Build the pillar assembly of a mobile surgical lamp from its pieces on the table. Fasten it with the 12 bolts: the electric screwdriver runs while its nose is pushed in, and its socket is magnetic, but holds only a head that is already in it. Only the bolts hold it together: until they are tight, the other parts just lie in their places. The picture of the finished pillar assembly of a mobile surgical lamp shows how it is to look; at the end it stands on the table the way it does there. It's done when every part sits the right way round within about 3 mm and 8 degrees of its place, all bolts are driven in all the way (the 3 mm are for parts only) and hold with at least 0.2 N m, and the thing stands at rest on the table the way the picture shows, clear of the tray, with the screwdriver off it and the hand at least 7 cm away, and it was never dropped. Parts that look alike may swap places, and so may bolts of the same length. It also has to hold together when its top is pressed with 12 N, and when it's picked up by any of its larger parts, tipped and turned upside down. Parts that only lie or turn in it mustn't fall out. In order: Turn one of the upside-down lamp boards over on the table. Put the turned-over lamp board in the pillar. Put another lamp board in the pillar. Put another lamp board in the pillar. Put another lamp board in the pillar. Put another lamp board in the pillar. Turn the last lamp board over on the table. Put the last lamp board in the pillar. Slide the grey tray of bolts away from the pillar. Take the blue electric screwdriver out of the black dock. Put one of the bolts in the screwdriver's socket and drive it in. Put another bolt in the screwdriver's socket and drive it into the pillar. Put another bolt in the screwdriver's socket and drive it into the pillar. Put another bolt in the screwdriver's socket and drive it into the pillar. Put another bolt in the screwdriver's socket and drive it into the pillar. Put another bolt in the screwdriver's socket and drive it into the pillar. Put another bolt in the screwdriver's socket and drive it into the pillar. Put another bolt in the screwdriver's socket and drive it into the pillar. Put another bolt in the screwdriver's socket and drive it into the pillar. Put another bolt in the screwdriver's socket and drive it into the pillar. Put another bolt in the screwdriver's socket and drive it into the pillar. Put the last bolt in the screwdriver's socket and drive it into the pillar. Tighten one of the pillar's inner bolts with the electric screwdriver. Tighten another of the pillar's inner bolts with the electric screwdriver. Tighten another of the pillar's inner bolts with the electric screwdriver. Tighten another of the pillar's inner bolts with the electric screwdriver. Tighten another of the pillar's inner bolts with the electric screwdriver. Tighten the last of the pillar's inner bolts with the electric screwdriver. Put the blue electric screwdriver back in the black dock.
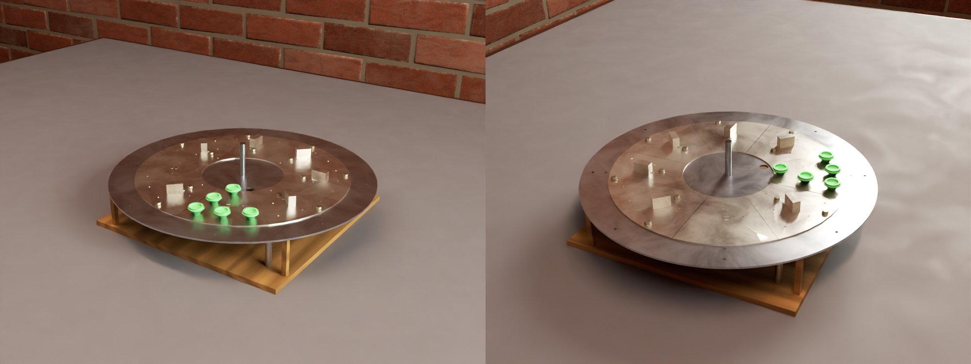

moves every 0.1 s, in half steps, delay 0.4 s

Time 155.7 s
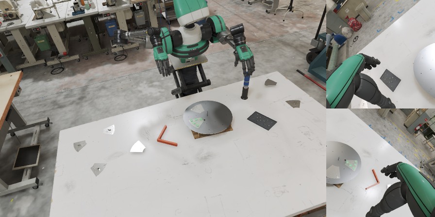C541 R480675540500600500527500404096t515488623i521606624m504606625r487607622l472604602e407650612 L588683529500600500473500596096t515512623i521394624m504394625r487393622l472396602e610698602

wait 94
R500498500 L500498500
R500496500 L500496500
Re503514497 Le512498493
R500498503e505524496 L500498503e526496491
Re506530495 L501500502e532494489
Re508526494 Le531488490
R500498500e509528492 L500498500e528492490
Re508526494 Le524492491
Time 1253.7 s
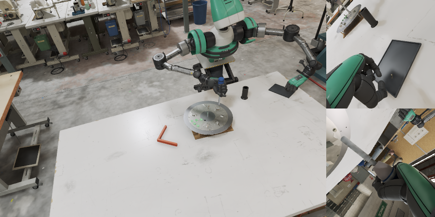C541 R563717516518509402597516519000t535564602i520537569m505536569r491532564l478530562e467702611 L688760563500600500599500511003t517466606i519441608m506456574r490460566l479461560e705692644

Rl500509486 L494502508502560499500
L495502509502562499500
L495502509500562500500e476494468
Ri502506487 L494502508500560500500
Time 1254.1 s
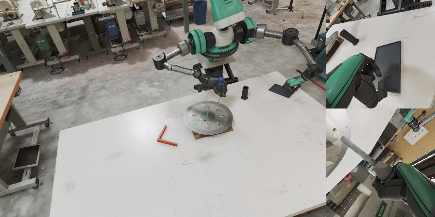C541 R563717516518509402597516519000t535564602i520537569m505536569r491532564l478530562e467702611 L687761565500600500592500461003t517466606i519441608m506456574r490460566l479461560e697694631

L492500506502560499500
Rm501507488 L492500506502562499500
L494502508500558500500
L495502507500552500500e491488492
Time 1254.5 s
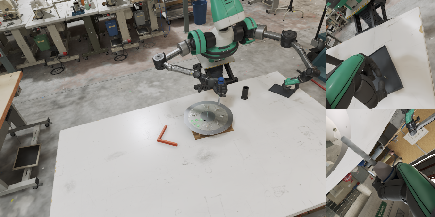C541 R563717516518509402597516519000t535564602i520537569m505536569r491531564l478530562e467702611 L686762567499600500570500428003t517466606i519441608m506456574r490460566l479461560e693694626

Ri501506487m500507488 L495502507500544500500
L497500505499534498500
L498500504499520498500
L500498503500508500500
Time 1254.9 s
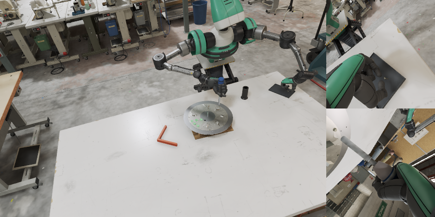C541 R563717516518509402597516519000t535564602i520537569m506536569r491531564l478530562e467702611 L685762568499600500528500404003t517466606i519441608m506456574r490460566l479461560e690692622

hold
Ri500506487
hold
hold
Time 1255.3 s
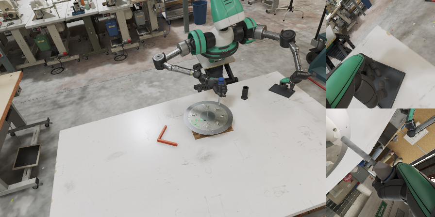C541 R563717516518509402597516519000t535564602i520537569m506536569r491531564l478530562e467702611 L684762569500600499511500401003t517466606i519441608m506456574r490460566l479461560e690691622

Rm499507488r499510492 L500500500
Rl501509487
hold
hold
Rm500507488
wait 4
Ri501506486
Rl500509487
L504502502500506500500
L511506504500518500500
L514508504500522500500
L513510503500518500500
L507512502500512500500
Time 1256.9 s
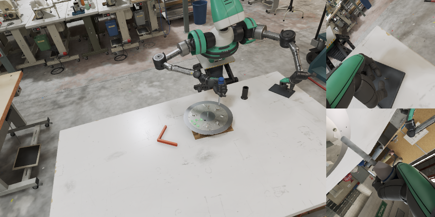C541 R563717516518509402597516519000t535564602i520537569m505536569r491532564l479530562e467702611 L684763569499600500511500401003t517466606i519441608m506456574r490460566l479461560e689691622

Ri501506487 L501512502
L500508500
Rm501507488
hold
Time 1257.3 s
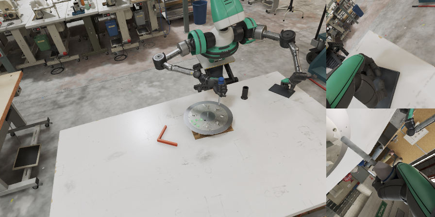C541 R563717516518509402597516519000t535564602i520537569m505536569r491532564l478530562e467702611 L687765569499600500497500400003t517466606i519441608m506456574r490460566l479461560e690692622

hold
Li499500500
Rm500507488
Li499499500
hold
L498502501t500495500i500505500
Li501505500
hold
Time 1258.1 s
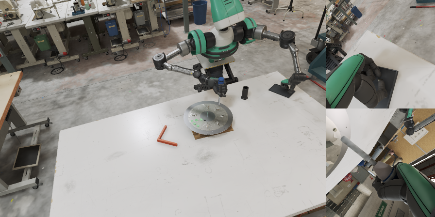C541 R563717516518509402597516519000t535564602i520537569m506536569r491532564l478530562e467702611 L687766569499600500496500400003t517466606i518440608m506456574r490460566l479461560e689692622

Li500504500
Rm499507488 Li500504500
Lt500498500
Lt500496500
Lt500499499i500501500
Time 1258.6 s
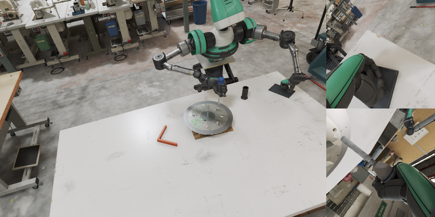C541 R563717516518509402597516519000t535564602i520537569m506536569r491532564l478530562e467702611 L687766570499600500496500400000t518461606i519445607m506456574r490460566l479461560e689692622

Lt501497497i501503498m500501498r500500498l500499498
Lt501495496i501505497m500500497r500500497l501500497
Lm500500497l501499497
Rm500507488 L501500502m500500497r500500497l501499498
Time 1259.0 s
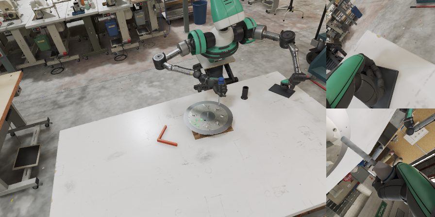C541 R563717516518509402597516519000t535564602i520537569m505536569r491532564l478530562e467702611 L687766569499600500496500400000t517460607i519447608m507456574r490460566l479461560e689692622

Lm500500497r500500497l500500498
Lm500500497r500500497l500500498
Rr498510491 Lm500500497r500500497l500500498
Lm500500497l500499498
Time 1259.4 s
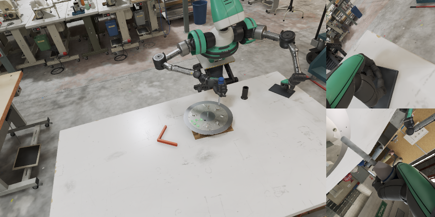C541 R563717516518509402597516519000t535564602i520537569m505536569r491532564l478530562e467702611 L687766570499600500496500400000t518461606i519448607m507456571r490460562l479460556e689692622

Lm500500497r500499498l500499498
Lm500500497l500499498
R506494501503500500500 L500496500500498500500m500500497r499499498
R520482496507498496500 L496486498498496501500m500499498l500499499
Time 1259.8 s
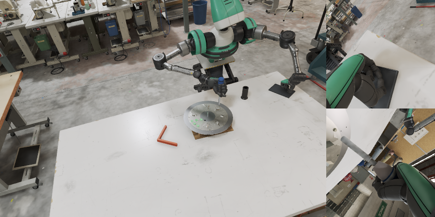C541 R563717516518509402597516519000t535564602i520537569m505536569r491531564l478530562e467702611 L687766570499600500496500400000t518461606i519448607m507456567r491460559l479460554e689692622

R542480491515494493500 L489478493498490504500i501505497r499499499
R567498486525488490500 L478482489498480510500t500495498r500498499e496494495
R584518482533484486500 L469492484497470513500
R593530478537484482500m501507488r499510492 L461498481496464514500
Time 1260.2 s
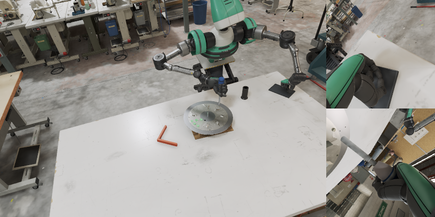C541 R564716516518510402597515520000t535564602i520537569m505536569r491531564l478530562e467702611 L687766570499600500497500400000t518461606i519448607m507456563r490459557l478459552e689692622

R595532476539484481500l500509488 L458500480494458515500
R596530478539482481500 L455498480494456518500i501506497
R596530478537482482500 L455498480493456519500
R596532475537482482500e595540452 L455498480491456518500e516504516
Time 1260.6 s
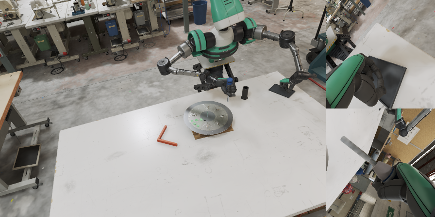C541 R579718512528525408595502530000t535564602i520537569m505536569r491531564l478530562e474708600 L681763566493600497514498401000t518460606i519447607m507455563r490457556l478458551e689692621

R595534473539482481500 L453500481490456516500
R594536472539484481500m500507488 L452498480489456515500
R593540478537484482500 L451498481489456515500
R592542489531486484500i501507487 L451498481487454513500
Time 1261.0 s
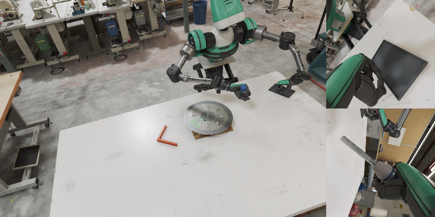C541 R601726507544544422590480539000t535564602i520537569m506536569r491532564l478530562e491717588 L671763561483598489545498411000t518460606i519448608m507455563r490457556l478458551e690695622

R589546501525490490500e599510491 L452500483485454513500
R583548512519494492500 L452498483485456513500
R573546520513496494500 L452498483483458511500i501506496e524498535
R565544522512496495500m499507488 L452500485485458510500
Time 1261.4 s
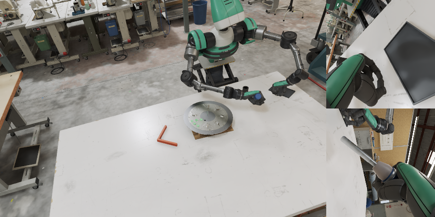C541 R622735503560556443580457542000t535564602i520537569m506536569r491532564l478530562e516724580 L660763556479595475572497430000t518460606i519448608m507455563r490457556l478458551e694696627

R552538522509498498500 L456500487485462510500
R537532526507498499500 L461502488486468509500
R523528531 L470506491489474506500
R513520528 L479510497493484504500
